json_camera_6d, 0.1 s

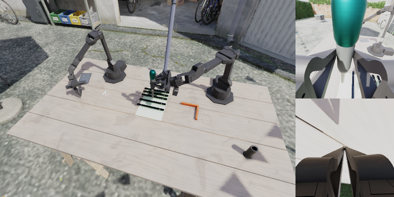R -535 -26 1230, 18 89 41, 90 -32 29, 2. L 27 -96 896, -94 8 32, 17 -73 67, 29. Camera 1683, -3 -68 -73
{"right": {"position": [-0.535, -0.026, 1.230], "rotation": [-0.393, -0.319, 0.862, 0.902, -0.315, 0.295], "gripper": 0.002}, "left": {"position": [0.027, -0.096, 0.896], "rotation": [-0.282, -0.683, -0.673, 0.168, -0.726, 0.667], "gripper": 0.029}}

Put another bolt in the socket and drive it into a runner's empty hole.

{"right": {"position": [-0.509, -0.002, 1.201], "rotation": [-0.221, -0.300, 0.928, 0.948, -0.288, 0.132], "gripper": 0.000}, "left": {"position": [0.027, -0.096, 0.896], "rotation": [-0.283, -0.683, -0.673, 0.169, -0.726, 0.666], "gripper": 0.019}}
